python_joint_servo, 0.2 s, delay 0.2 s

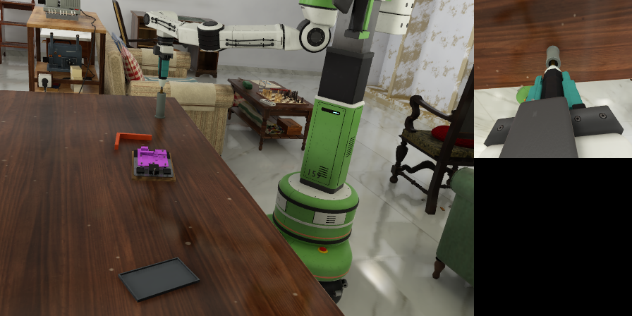R joints 52 80 78 52 -75 -93 -73, 424 -627 202, 0 0 -100, -50 -86 0, 34. Torso joints 432. Base. Camera 1931 741 629, -79 -49 -36, -56 82 13
arm.servo_j([0.914, 1.399, 1.359, 0.911, -1.302, -1.631, -1.270])
arm.gripper.move(0.034)
torso.move(0.432)
base.move(0.000, 0.000, 0.000)

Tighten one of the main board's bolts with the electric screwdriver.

arm.servo_j([0.918, 1.483, 1.295, 0.918, -1.331, -1.737, -1.276])
arm.gripper.move(0.000)
